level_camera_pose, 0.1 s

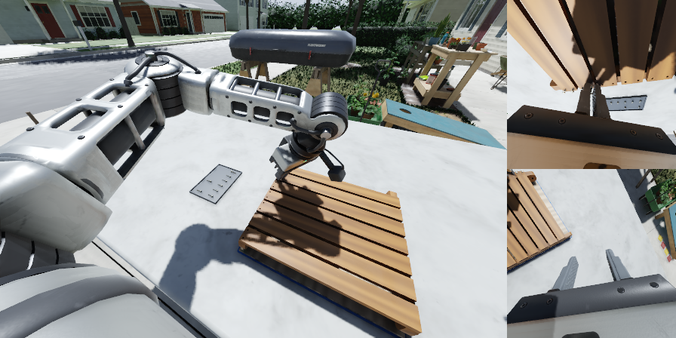R 428 82 197, 3 79 61, 66 -48 58, 52. L 76 309 346, -22 91 34, -84 0 -54, 6. Base. Head 28 40. Camera 383, 0 64 77, 100 0 0
R607520299503579561566452558052 L519577337478591534416500446006 B500500500 E500500

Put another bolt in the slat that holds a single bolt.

L519578336478591534416500445000 E499500
